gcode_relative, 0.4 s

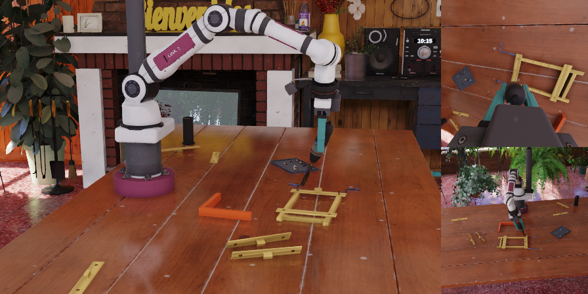R 491 -35 157, -3 29 -96, -2 -96 -29, 33. Camera 556 -1611 514, -20 95 -23, 98 20 -1

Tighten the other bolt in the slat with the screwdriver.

G91 G1 X6.6 Y3.4 Z7.3 A-1.9 B-1.9 C-0.4 S0.8
